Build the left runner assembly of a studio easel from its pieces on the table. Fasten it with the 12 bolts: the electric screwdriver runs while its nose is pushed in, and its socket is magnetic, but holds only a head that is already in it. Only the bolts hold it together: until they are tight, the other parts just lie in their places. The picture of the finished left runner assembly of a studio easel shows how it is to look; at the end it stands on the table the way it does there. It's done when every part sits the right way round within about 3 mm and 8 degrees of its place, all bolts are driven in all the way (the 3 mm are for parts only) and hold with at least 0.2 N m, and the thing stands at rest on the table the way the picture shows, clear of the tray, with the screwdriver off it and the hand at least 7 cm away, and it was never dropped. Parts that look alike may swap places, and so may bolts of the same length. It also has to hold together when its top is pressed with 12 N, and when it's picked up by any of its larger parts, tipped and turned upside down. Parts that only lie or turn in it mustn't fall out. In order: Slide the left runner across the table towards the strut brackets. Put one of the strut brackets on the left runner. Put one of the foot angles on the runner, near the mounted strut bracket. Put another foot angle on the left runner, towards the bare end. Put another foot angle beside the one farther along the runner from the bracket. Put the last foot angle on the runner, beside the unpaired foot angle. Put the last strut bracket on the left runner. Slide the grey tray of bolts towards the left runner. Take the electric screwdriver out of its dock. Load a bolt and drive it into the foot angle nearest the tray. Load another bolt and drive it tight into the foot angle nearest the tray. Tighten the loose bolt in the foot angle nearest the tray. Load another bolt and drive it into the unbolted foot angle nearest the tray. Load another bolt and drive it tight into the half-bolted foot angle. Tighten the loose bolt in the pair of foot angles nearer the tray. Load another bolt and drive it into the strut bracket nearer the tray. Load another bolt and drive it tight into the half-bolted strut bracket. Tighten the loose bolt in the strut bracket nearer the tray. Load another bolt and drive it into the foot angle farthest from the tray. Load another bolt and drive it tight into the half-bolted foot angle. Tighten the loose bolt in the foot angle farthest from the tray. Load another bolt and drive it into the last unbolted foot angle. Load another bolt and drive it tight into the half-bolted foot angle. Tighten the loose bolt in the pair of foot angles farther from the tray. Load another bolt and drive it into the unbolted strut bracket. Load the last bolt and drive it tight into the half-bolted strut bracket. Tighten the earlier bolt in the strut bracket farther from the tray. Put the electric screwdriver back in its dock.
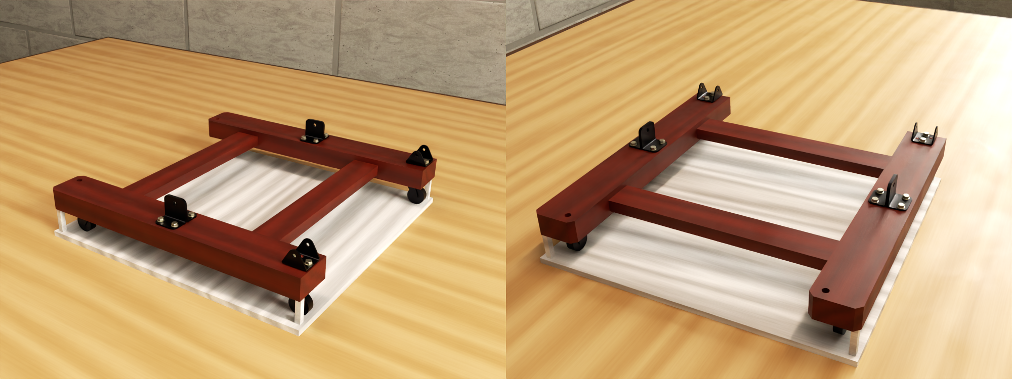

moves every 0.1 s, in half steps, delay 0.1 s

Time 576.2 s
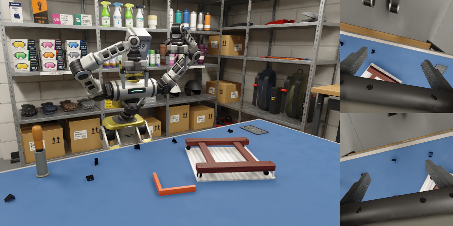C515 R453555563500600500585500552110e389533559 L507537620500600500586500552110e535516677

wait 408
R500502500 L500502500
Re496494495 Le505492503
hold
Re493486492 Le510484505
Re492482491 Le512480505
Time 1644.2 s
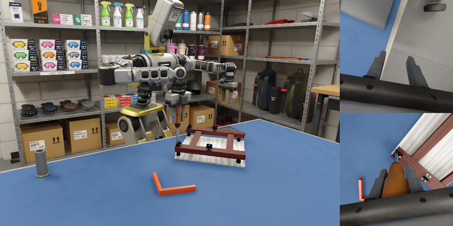C515 R505586521500600501579500561035e433535514 L587591645500600500439500579042e573543715

R498510501
R498510501
hold
R498510501
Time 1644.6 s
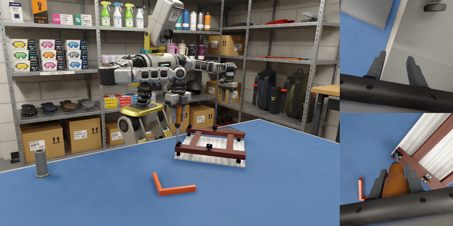C515 R505586521500600500579500561035e433535514 L587591645500600500439500579042e573543715

hold
R500510500
hold
R498510501
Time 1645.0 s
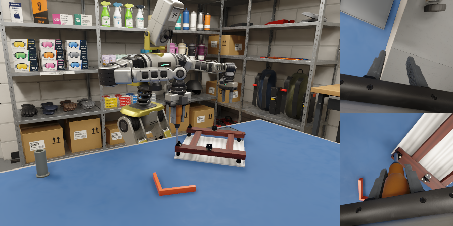C515 R505587521500600500579500561035e433535514 L587591645500600500439500579042e573543715

R498510501
hold
hold
hold
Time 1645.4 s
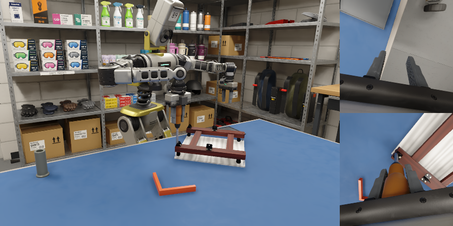C515 R505587521500600500579500561035e433535514 L587591645500600500439500579042e573543715

hold
R497510500
hold
hold
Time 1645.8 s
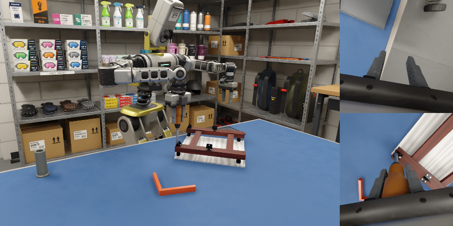C515 R505587521500600500579500561035e433535514 L587591645500600500439500579042e573543715

R500510500
hold
hold
hold
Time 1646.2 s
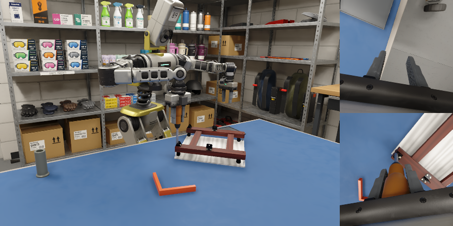C515 R505587521500600500579500561035e433535514 L587591645500600500439500579042e573543715

R500510500
hold
hold
hold
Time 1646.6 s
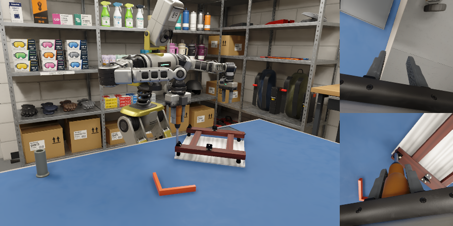C515 R505587521500600500579500561035e433535514 L587591645500600500439500579042e573543715

hold
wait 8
R500504500
R500498500
R498490501
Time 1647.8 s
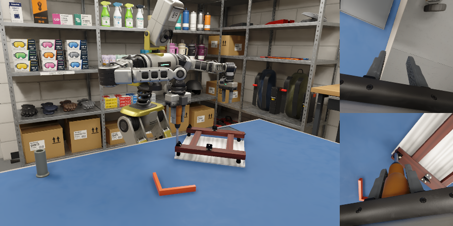C515 R505587521500600500579500561035e433535514 L587591645500600500439500579042e573543715

R501486502
R506482500
R511484498 L498500501
R516494497
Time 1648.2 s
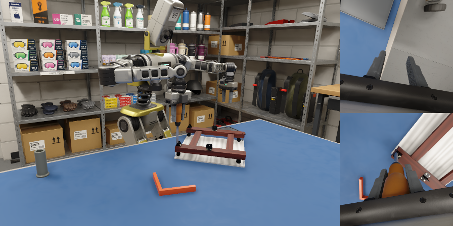C515 R505584521500600501579500561035e434534514 L587591645500600500439500579042e573543715

R516500497
R510504496
R504508499
R502508499
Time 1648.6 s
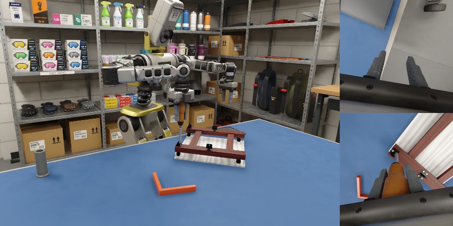C515 R508584521500600501579500561035e437534514 L587591645500600500439500579042e573543715

R502506499
hold
R500504500
hold
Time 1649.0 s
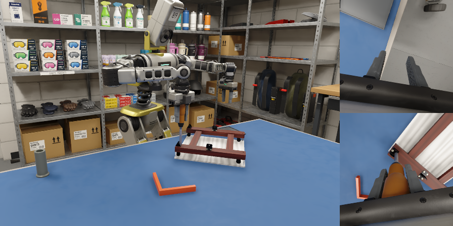C515 R509585520500600500579500561035e437535514 L587591645500600500439500579042e573543715

R500506500
R500506500
hold
R500508500
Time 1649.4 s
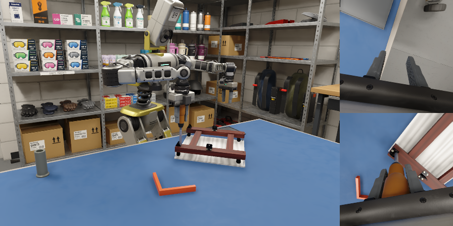C515 R509586520500600500579500561035e437535514 L587591645500600500439500579042e573543715

R500510500
hold
R500508500
hold
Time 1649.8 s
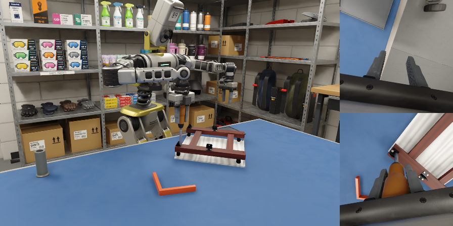C515 R509586520500600500579500561035e437535514 L587591645500600500439500579042e573543715

hold
R498508501
R498510501
hold
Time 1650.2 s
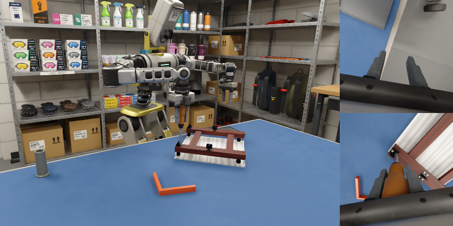C515 R509586520500600500579500561035e437535514 L587591645500600500439500579042e573543715

hold
hold
R500510500
hold
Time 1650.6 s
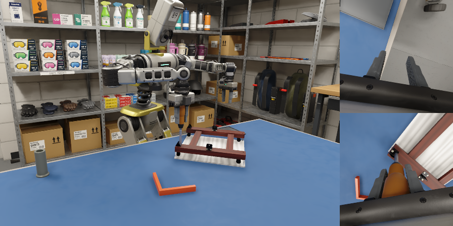C515 R509587520500600500579500562035e437535514 L587591645500600500439500579042e573543715

hold
R500510500
hold
hold
R500512500
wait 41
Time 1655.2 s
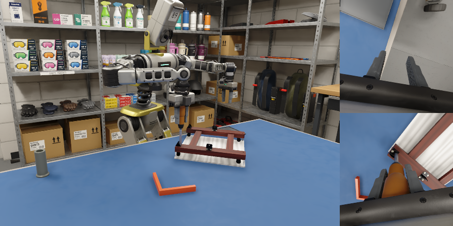C515 R509587520500600500579500561035e437536514 L587591645500600500439500579042e573543715

hold
hold
hold
hold
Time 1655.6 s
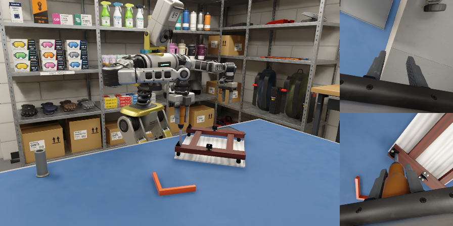C515 R509587520500600500579500561035e437536514 L587591645500600500439500579042e573543715

hold
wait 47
R499508498
R500502500
R500494500
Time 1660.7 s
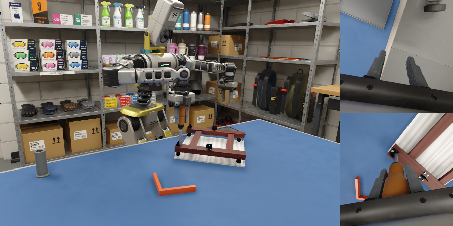C515 R509587520500600500579500561035e437536514 L587591645500600500439500579042e573543715

R500484500
R500472500
R494456500
R480458496500504500500 L500500500
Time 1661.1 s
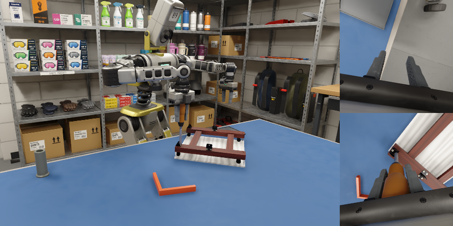C515 R509583520500600501579499561035e437535514 L587591645500600500439500579042e573543715

R463464488500508500500
R442476479500514500500
R425486475500516500500
R414492471500518500500
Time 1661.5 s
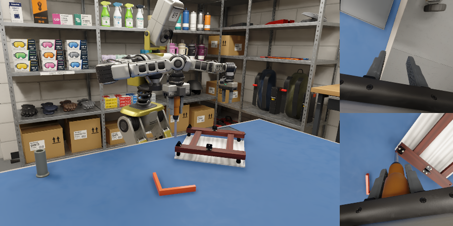C515 R501576518500600500583499556035e429532515 L587591645500600500439500579042e573543715

R408496471500520500500
R406496471500520500500
R406496471500520503500
R407496470500520503500
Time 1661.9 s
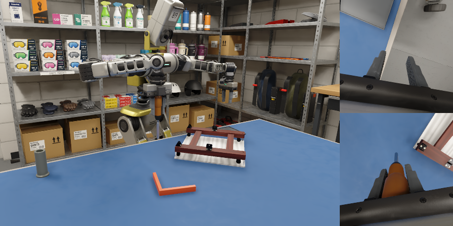C515 R481575511501600500590499543035e409531521 L587591644500600500439500579042e573543715

R409496468500520500500
R409494468500522500500
R410492470500522500500e446502547
R410494470500520500500
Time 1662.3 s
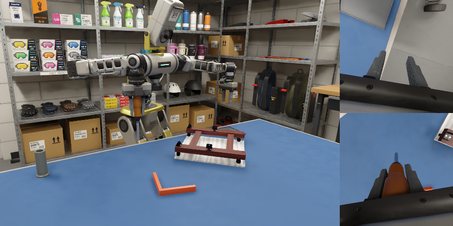C515 R460574505501600500596499528035e394530532 L587591645500600500439500579042e573543715

R408494471498520501500
R408494471500520503500e462500544
R407496470501520502500 Le500494500
R407496470500520500500e472502538
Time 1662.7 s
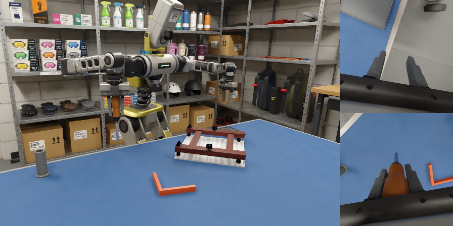C515 R439573498500600500599500513035e384530543 L587591645500600500439500579042e573545715

R406496471498520501500
R408496471498520501500
R410494470500520500500
R410494470500520500500e492502515
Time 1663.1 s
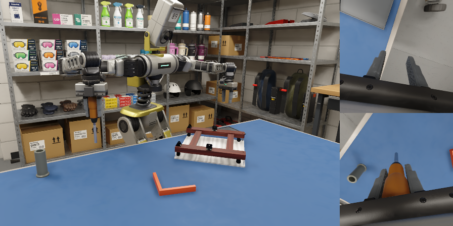C515 R419572492500600500600500497035e378530550 L587591645500600500439500579042e573544715

R410492470498522501500 Le499496498
R410492470498522501500e497500503
R407494470500520500500
R407496470500520500500
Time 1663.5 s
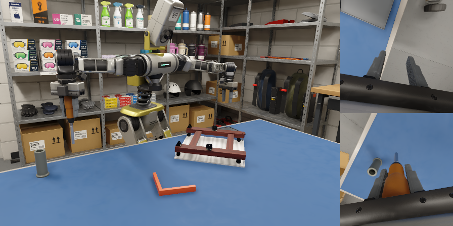C515 R398571485501600500598499481035e377529553 L587591645500600500439500579042e573543715

R411494471500520503500
R421494473500516503500
R433496478498514501500
R454498484498510501500
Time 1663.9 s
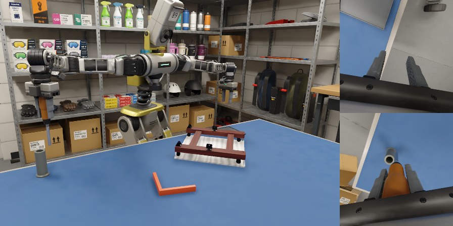C515 R378570479501600500594500467035e379528550 L587591645500600500439500579042e573543715

R474498491498506501500e508504488
R490498495 Le502500499
hold
hold
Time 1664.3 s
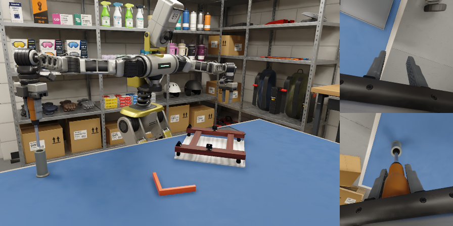C515 R371570477500600500592499462035e381528547 L587591644500600500439500579042e573544715

hold
hold
hold
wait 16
R500504503
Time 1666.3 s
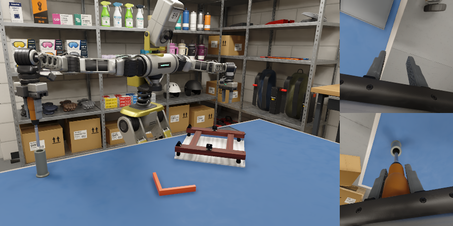C515 R371570476500600499592500462035e381527547 L587591645500600500439500579042e573543715

R500512503
R501524502501502502500e498512501
R501536502
R503546500
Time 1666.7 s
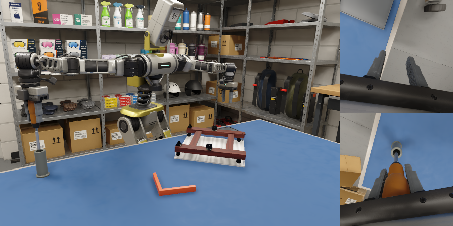C515 R372574477500600500592500461035e380529548 L587591645500600500439500579042e573544715

R501552502
R500556500
R499554498
R499548498
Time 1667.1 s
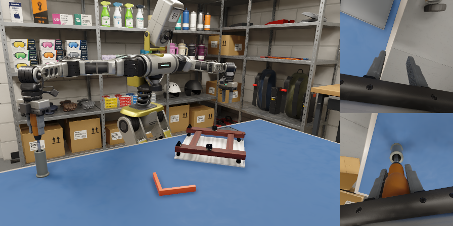C515 R372587477500600500592501461035e380531549 L587591645500600500439500579042e573544715

R498542501
R498532501
R500524500e503512497
R501518502
